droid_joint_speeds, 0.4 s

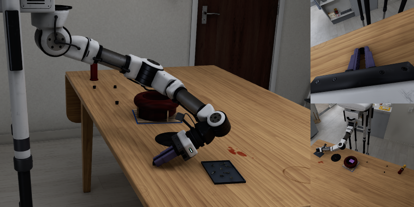R joints -5 70 99 75 56 104 116, 519 -297 776, -83 16 -53, 18 98 0, 14. Torso joints 641. Base. Camera 84 -1475 1347, 32 90 -29, 94 -33 3

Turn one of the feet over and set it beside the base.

[-0.07, 0.21, 0.07, 0.16, -0.02, -0.12, -0.01, 0.91, 0.007, 0.000, 0.000, 0.000]
